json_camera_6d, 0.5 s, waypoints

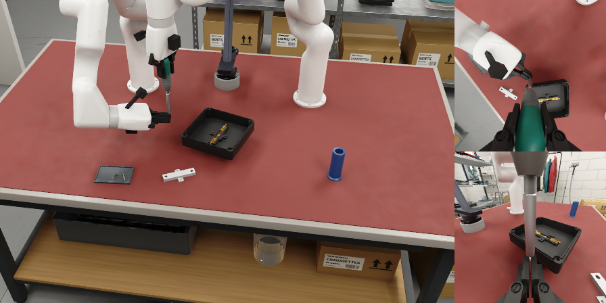R -213 -112 1677, 93 -1 36, 29 62 -73, 3. L -191 -257 1563, 0 77 64, 57 -53 63, 30. Camera 1869, 0 -76 -64
{"right": {"position": [-0.213, -0.112, 1.677], "rotation": [0.215, -0.785, -0.581, 0.286, 0.619, -0.732], "gripper": 0.003}, "left": {"position": [-0.191, -0.257, 1.563], "rotation": [-0.823, -0.363, 0.436, 0.567, -0.530, 0.631], "gripper": 0.030}}

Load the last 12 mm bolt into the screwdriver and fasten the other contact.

{"right": {"position": [-0.212, -0.112, 1.676], "rotation": [0.216, -0.785, -0.581, 0.285, 0.620, -0.732], "gripper": 0.018}, "left": {"position": [-0.191, -0.258, 1.562], "rotation": [-0.824, -0.367, 0.432, 0.567, -0.531, 0.630], "gripper": 0.000}}
